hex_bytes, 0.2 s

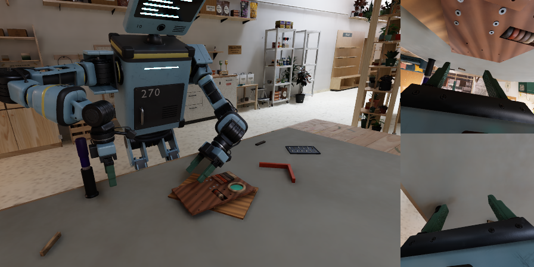R -305 350 652, 0 100 1, 48 0 -88, 90. L -31 387 715, -69 62 -39, 49 0 -87, 74. Base. Camera 472, -1 31 95, 100 3 0

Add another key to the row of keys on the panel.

7CD8198128087CE90A2787C57FC7CD800800800534800800800
